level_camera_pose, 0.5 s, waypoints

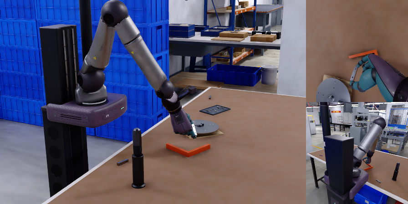R 159 606 1607, 41 59 70, 19 69 -69, 30, tips 15 16 124, 15 78 126, 6 45 63, -10 43 56, -22 42 51. Base. Camera 682, 0 29 96, 100 1 0
R540652652541559570519569431030t500500500i500500500m500500500r500500500l500500500 B500500500

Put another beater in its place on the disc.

R551654672560568542531528409015t501515498i501485498
